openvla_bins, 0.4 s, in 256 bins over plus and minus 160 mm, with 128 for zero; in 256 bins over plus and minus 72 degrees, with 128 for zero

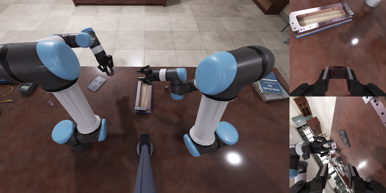R -33 -141 823, -90 -5 44, 17 88 45, 38. L -257 -183 901, 37 79 49, -53 61 -58, 31. Camera 847, 0 -50 -87

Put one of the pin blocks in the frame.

118 129 132 129 128 127 114 197 139 103 114 120 122 64
